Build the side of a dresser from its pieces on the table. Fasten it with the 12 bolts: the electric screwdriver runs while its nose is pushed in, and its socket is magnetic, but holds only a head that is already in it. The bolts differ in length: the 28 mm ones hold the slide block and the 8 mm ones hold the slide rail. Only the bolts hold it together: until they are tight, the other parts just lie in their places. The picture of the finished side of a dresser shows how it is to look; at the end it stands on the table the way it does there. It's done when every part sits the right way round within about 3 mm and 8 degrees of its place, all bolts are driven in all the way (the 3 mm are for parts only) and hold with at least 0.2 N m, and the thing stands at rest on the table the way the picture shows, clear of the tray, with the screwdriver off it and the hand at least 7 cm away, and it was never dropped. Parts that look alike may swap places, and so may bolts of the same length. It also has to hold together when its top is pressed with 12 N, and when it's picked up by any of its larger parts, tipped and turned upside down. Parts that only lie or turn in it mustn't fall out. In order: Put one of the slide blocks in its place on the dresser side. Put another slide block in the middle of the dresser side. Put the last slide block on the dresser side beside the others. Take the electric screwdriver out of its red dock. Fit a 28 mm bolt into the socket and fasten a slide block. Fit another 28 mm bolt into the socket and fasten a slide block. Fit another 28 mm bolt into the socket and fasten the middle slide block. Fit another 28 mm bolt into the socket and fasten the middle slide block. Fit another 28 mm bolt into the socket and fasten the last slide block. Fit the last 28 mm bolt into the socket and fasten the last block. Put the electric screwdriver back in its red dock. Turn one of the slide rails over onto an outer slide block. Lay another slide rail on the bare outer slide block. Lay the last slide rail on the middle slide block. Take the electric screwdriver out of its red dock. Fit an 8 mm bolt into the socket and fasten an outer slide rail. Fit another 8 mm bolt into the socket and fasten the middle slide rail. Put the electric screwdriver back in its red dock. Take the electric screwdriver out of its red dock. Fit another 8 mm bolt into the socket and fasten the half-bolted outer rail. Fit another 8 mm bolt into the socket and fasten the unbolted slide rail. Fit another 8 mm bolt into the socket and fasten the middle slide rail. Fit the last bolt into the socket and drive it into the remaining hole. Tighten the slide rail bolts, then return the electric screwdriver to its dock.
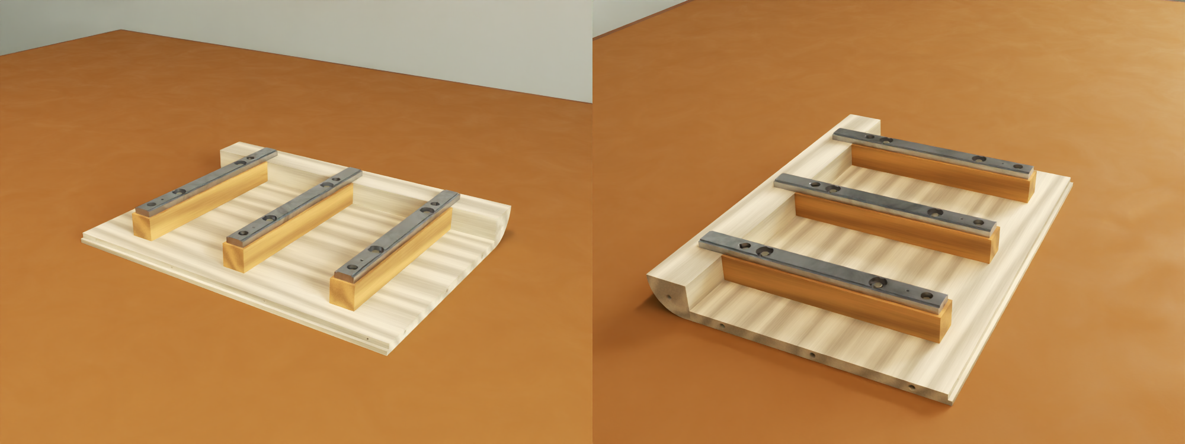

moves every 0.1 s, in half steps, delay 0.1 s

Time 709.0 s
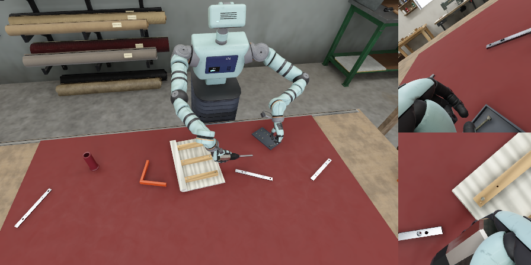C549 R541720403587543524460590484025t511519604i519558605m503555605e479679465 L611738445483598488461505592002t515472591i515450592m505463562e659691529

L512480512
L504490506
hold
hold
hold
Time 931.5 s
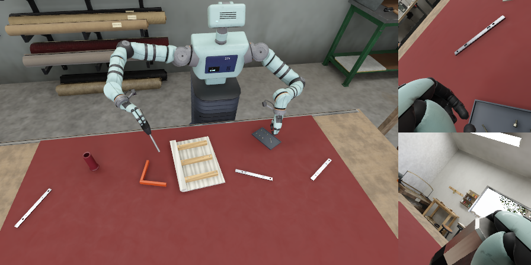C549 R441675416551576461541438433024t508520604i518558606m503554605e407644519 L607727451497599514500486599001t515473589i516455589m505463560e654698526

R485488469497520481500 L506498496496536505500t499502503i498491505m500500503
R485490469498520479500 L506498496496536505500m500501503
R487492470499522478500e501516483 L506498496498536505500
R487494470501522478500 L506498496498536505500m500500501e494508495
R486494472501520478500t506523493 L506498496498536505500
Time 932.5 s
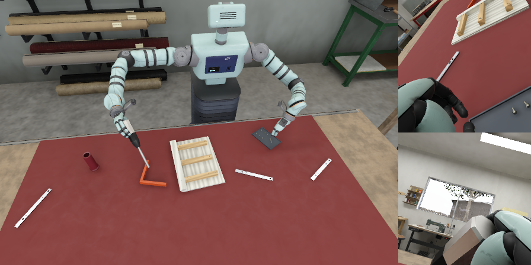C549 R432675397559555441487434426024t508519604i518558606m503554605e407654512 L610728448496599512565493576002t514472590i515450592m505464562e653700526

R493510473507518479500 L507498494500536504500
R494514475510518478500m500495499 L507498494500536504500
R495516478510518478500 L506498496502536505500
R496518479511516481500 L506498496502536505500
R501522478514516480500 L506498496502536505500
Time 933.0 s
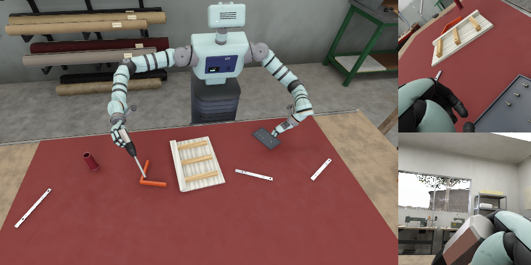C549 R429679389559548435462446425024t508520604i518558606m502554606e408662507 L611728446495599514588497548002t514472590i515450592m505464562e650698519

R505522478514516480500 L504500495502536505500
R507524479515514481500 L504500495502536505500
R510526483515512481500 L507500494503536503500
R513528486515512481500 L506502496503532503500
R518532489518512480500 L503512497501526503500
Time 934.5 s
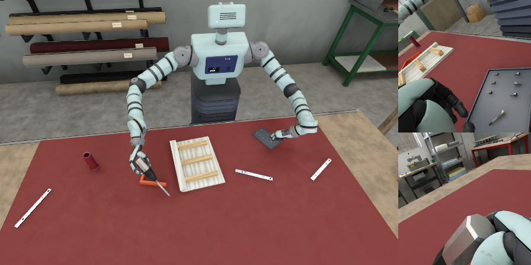C549 R448708376568550446430519431024t508520604i518558606m503554605e422679490 L613734444497598520600503501002t514472590i515450592m505464562e640695504

R559524509525498487500
R565524512526496486500t506523493
R568522515526494486500
R568520515525494487500
R567518517525494489500
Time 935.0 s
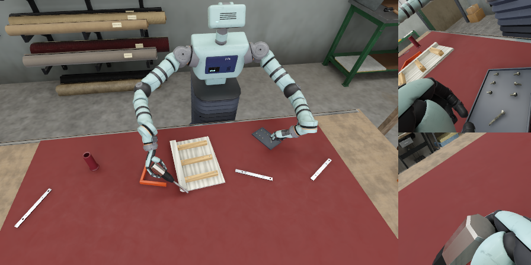C549 R465717378576552460436545437024t508520604i518558606m503554605e429682483 L613734444497598520600503501002t514472590i515450592m505464562e640695504

R567514521525492489500
R567510526525490489500
R569504527524488491500
R571500528526488492500
R575496527526486492500e545492472
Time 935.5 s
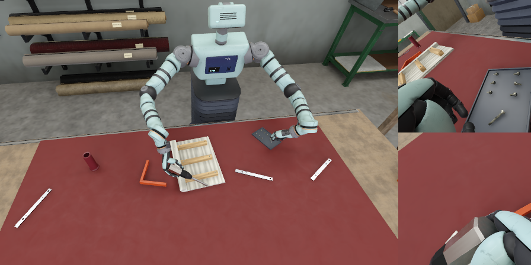C549 R484722383583551479447565445024t509520604i518559606m503554606e437683478 L613734444497598520600503501002t514472590i515450592m505464562e640695504

R576492530526484492500
R573490533523484493500
R569490536522484495500
R569488542522484495500
R567486546522482495500t504522493i499482494
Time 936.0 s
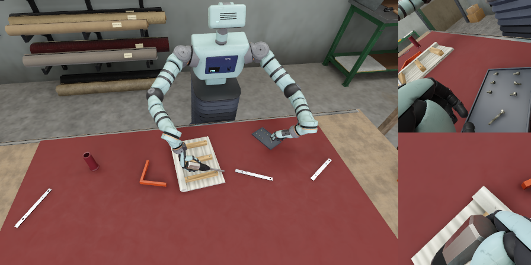C549 R505722392588547502459580456024t510520604i518559606m503554606e448681472 L613734444497598520600503501002t514472590i515450592m505464562e640695504

R556486541518484495500
R545486531515486496500 L499496502
R531488523511490496500t503522493
R520490518508492497500
R508492510
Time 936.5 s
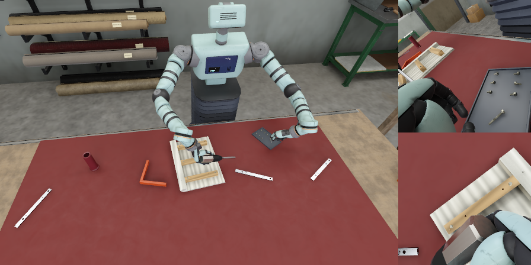C549 R520720401588542521467588465024t510520604i518559606m503555606e455681469 L613734444497598520600503501002t514472590i515450592m505464562e640695504

hold
hold
hold
hold
hold
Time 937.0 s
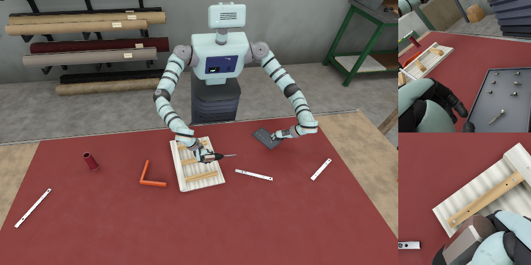C549 R521719402588541524468588466024t509520604i518559606m503555606e456680469 L613734444497598520600503501002t514472590i515450592m505464562e640695504

Rm501494498
hold
hold
hold
hold
hold
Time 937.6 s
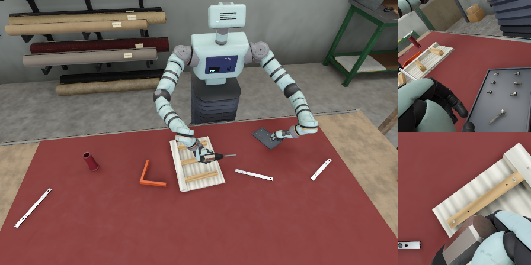C549 R521719402588541524468588466024t509520604i518559606m503555606e456681469 L613734444497598520600503501002t514472590i515450592m505464562e640695504

hold
hold
hold
hold
hold
hold
hold
hold
hold
hold
hold
hold
hold
hold
hold
hold
hold
hold
hold
Rt504521493
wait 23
Rm500493497
hold
hold
Rm501494498
hold
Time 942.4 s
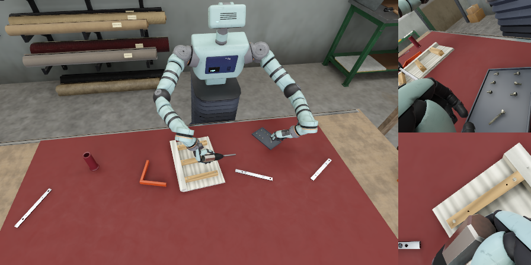C549 R521719402588541524468588466024t509520604i518559606m503555605e456681469 L613734444497598520600503501002t514472590i515450592m505464562e640695504

hold
hold
hold
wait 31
Rm500493497
hold
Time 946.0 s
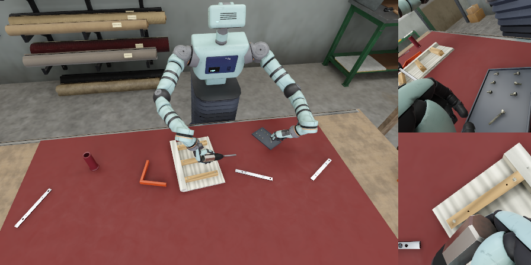C549 R521719402588541524468588466024t509520604i518559606m503555605e456681469 L613734444497598520600503501002t514472590i515450592m505464562e640695504

hold
Rm501493498
hold
hold
hold
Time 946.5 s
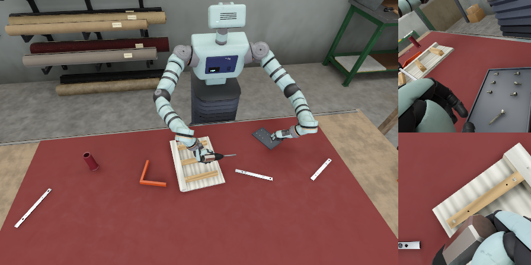C549 R521719402588541524468588466024t509520604i518559606m503555606e456681469 L613734444497598520600503501002t514472590i515450592m505464562e640695504

hold
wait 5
L498502505
L497508512
L494516519
L492524527
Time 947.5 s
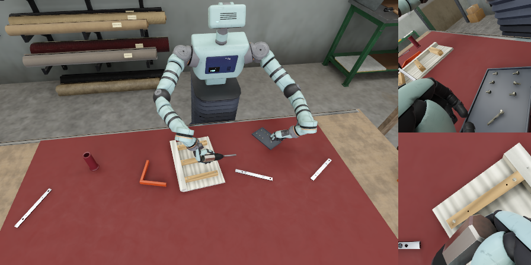C549 R521719402588541524468588466024t509520604i518559606m503555606e456681469 L613736444497598520600503501002t514472590i515450592m505464562e640696505

L489530530
L487532529e494532519
L489528524
L493522516
L498516510
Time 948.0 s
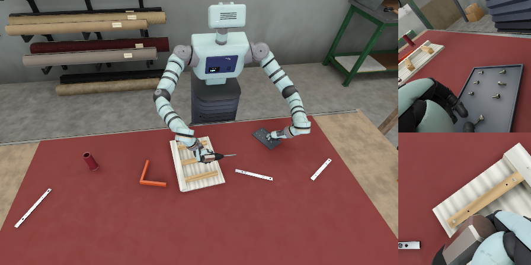C549 R521719402588541524468588466024t509520604i518559606m503555606e456680469 L610744451497598520600503501002t514472590i515450592m505464562e641703512

L501510507
L500506504
L498504504
L498504504t501500501
L499504502501500498500t501499501i500501500
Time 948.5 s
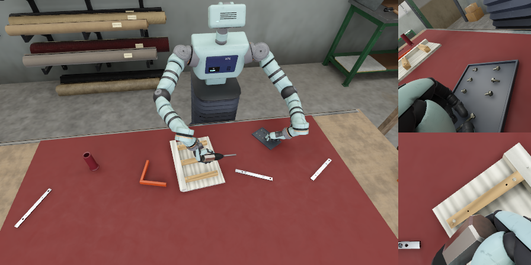C549 R521719402588541524468588465024t509520604i518559606m503555606e456680469 L610747452497598520600503501002t514471589i515450591m505464562e640704513

Lt501496499i501504498
Lt501490496i501509495m500500498
Lt502486493i503513492m500500497
Li502510495
Lt501490496m500500497
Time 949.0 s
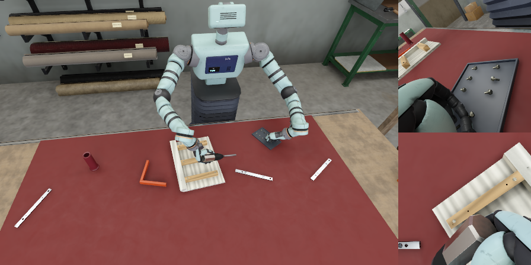C549 R521719402588541524468588466024t509520604i518559606m503555606e456681469 L610748452498598520600502501000t515466587i516455589m505464560e640705512

L498500504t501489495i502510495
Lm500500497
Lt501491496i502508496
L499500502t501493497i501507497
Lm500499499
hold
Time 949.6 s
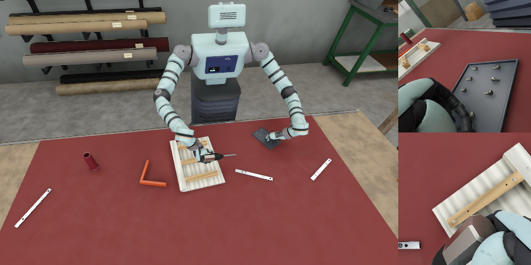C549 R521719402588541524468588466024t509520604i518559606m503555606e456680469 L610748452497598520600502501000t515466588i516455590m505464556e640704512

L500500504
L500498504
Li502507496
hold
Rm501493497 L500496504t501492496
Lt501490495i497508496
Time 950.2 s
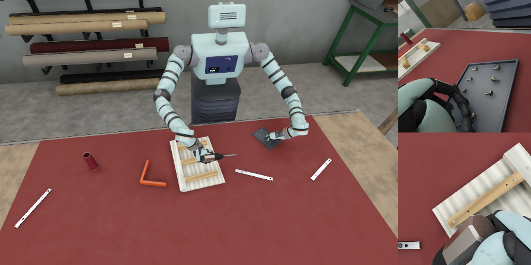C549 R521719402588541524468588466024t509520604i518559606m503555606e456680469 L610747452498598521600502501000t515466589i520456590m505463555e640704512

Li496506497
L500496500t503492496
Lt504495498i497504498m500500501
L498494504t504498499i496501499m500500502
Lt502500500i496500500m500501503
